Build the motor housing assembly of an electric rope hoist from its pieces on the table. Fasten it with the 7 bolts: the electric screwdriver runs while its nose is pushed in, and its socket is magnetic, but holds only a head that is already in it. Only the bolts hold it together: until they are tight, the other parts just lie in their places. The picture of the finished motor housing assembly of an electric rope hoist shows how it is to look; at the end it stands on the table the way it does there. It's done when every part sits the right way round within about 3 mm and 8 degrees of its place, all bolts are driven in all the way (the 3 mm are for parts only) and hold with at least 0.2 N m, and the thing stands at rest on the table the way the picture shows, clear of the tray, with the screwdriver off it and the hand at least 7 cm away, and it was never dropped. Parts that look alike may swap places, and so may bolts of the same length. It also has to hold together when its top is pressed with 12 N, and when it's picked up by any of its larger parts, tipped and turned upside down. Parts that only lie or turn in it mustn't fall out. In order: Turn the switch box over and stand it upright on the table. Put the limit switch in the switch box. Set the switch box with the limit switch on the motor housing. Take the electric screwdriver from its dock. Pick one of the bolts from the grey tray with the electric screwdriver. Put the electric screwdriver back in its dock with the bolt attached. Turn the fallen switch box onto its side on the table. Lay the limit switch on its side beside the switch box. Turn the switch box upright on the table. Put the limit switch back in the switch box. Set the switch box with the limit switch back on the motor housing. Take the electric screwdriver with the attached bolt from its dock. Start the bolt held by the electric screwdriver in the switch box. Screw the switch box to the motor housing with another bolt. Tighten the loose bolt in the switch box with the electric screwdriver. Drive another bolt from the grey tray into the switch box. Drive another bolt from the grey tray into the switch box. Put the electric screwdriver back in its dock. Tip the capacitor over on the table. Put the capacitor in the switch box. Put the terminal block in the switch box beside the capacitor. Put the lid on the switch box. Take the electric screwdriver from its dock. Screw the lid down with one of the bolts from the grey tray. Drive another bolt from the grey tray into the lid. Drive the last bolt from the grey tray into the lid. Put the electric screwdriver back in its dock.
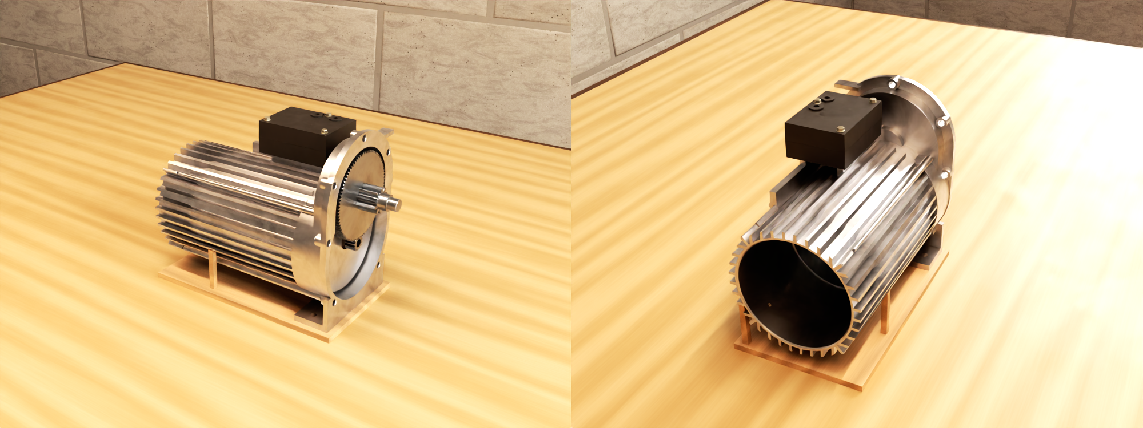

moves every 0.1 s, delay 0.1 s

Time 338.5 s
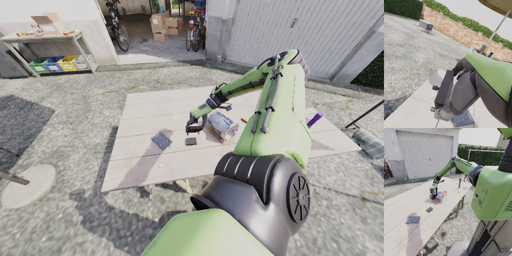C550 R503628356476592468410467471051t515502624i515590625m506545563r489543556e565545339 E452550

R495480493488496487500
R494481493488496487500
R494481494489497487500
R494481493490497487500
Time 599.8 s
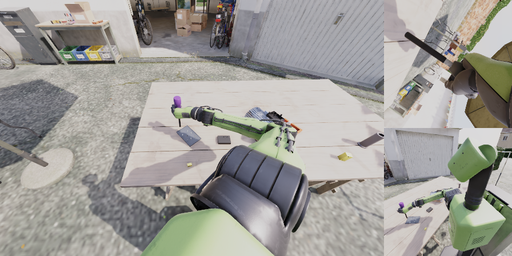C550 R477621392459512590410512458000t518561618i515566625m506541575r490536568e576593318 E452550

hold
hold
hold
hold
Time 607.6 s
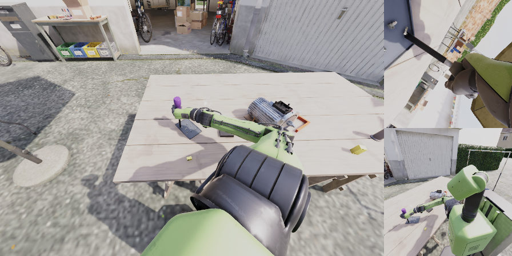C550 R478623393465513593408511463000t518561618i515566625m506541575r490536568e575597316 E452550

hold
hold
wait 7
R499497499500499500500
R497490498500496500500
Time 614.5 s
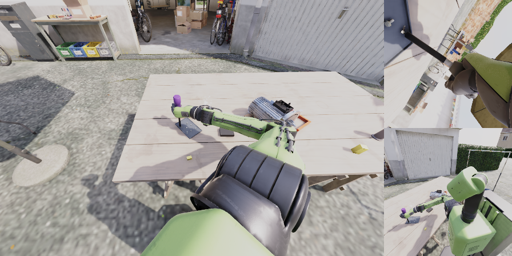C550 R478621393464514592408512462000t518561618i515566625m506541575r491536568e576594318 E452550

hold
hold
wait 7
R499500500
R499500499500500500500
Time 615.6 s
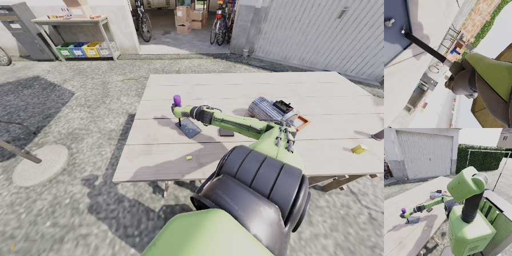C550 R478621393464514592408512462000t518561618i515566625m506541575r491536568e576594318 E452550

R500500499500499500500
R501499498500498500500
R502499498500497500500
R503499498499497500500
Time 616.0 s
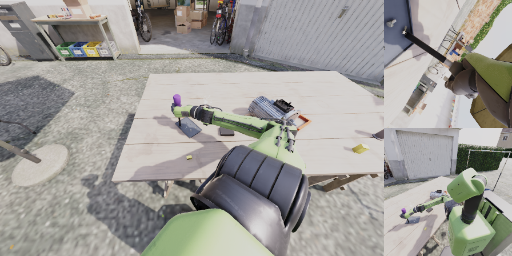C550 R478620392462513591409512460000t518561618i515566625m506541575r491536568e576593319 E452550

R503500499499497500500
R502500499499497500500
R502499498499497500500
R502499498500496500500
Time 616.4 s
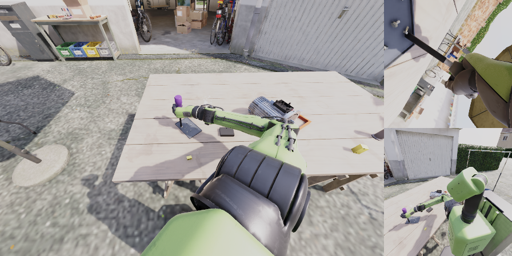C550 R478621392457514589411512456000t518561618i515566625m506541575r491536568e577591319 E452550

R502499498500496500500
R502500499499496499500
R503499499499496499500
R502499498499496500500
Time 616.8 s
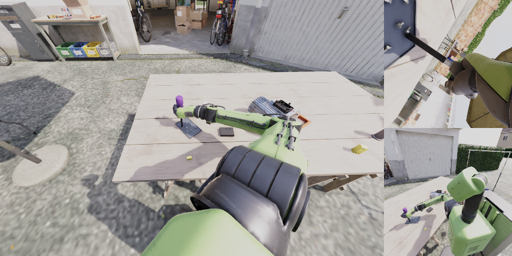C550 R479621392452514587414512450000t518561618i515566625m506541575r491536568e578588320 E452550

R501499497499496500500
R501499497499496499500
R501499497500497499500
R501499496500497500500
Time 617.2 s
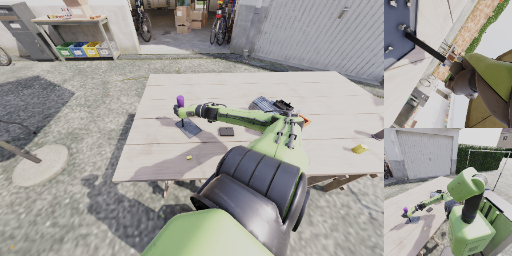C550 R480621390447514583417512445000t518561618i515566625m506541575r491536568e579585321 E452550

R502500495499496500500
R501500496499496500500
R500499497500497500500
R500499498500498500500
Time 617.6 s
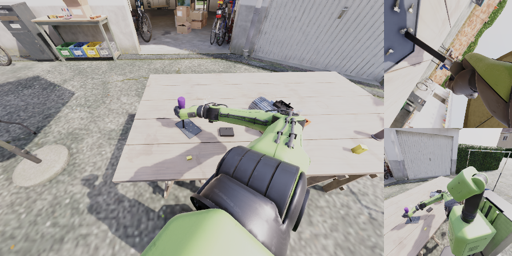C550 R480622389442514581420512441000t518561618i515566625m506541575r491536568e579584321 E452550

hold
hold
R500498501499501499500
R500496501499500499500
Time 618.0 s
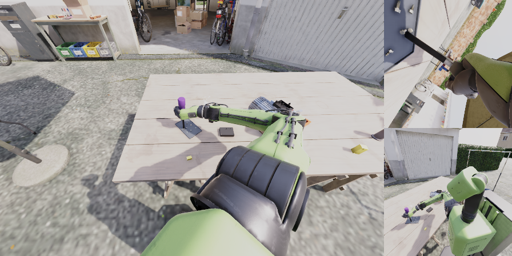C550 R480622388442514580421512440000t518561618i515566625m506541575r491536568e579584321 E452550

R499494500500498500500
R498494498500498500500
R496495496
R496496496
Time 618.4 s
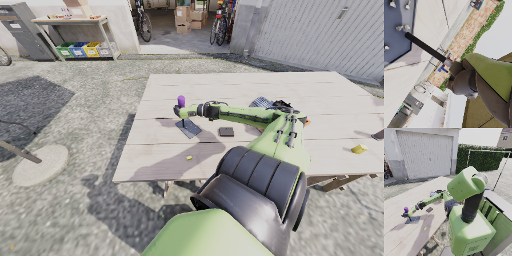C550 R479620388440514579422512439000t518561618i515566625m506541575r491536568e579582322 E452550

hold
R500499499
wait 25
R499499499
R495499497499504499500
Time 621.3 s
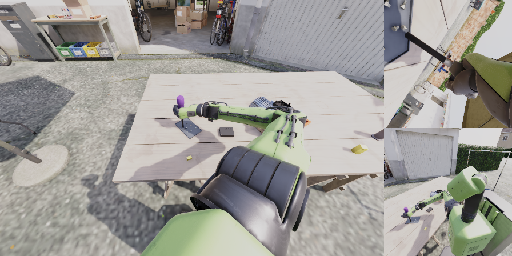C550 R478619388440514579422512439000t518561618i515566625m506541575r491536568e579582322 E452550

R491499495499508499500
hold
R498499498
hold
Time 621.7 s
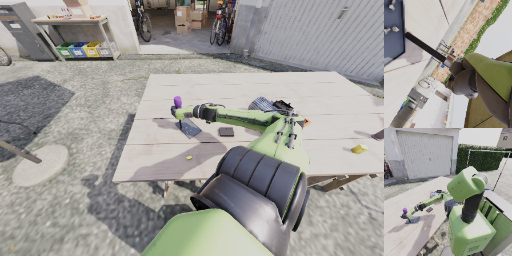C550 R476619387446515583418512444000t518561619i515566625m506541575r491536568e579585321 E452550

hold
hold
hold
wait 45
R502500499499497500500
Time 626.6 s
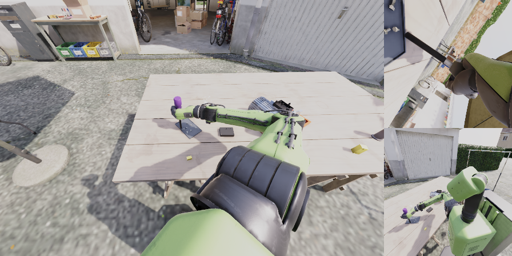C550 R476619387446515583418512444000t518561619i515566625m506541575r491536568e579584321 E452550

R505500498499492500500
R507500498500490500500
R508499498500490500500
R505500498499494500500
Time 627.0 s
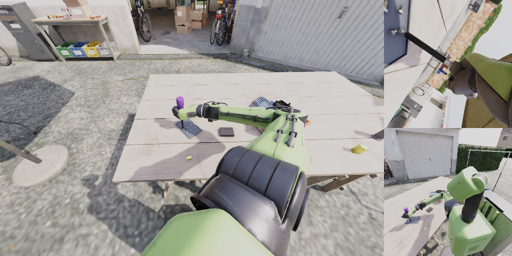C550 R478620386437514576425512435000t518561619i515566625m506541575r491536568e580581322 E452550

R502500499
R500500499
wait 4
R500499500
hold
R500499501500501499500
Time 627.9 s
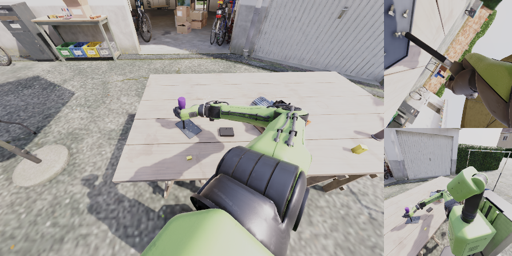C550 R479620385434515574427511433000t518561619i515566625m506541575r491536568e580580323 E452550

hold
hold
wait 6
R500501499
R500502499499501500500
